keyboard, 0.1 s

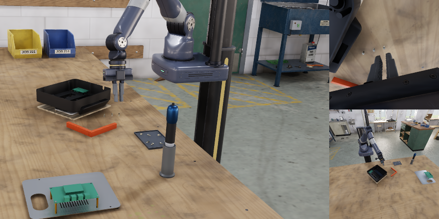R -140 594 1766, 10 97 -22, 93 0 38, 11. Base. Camera 664, 3 33 94, 100 -8 0

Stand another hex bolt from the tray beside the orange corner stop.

> w1 B 0 2 0.0
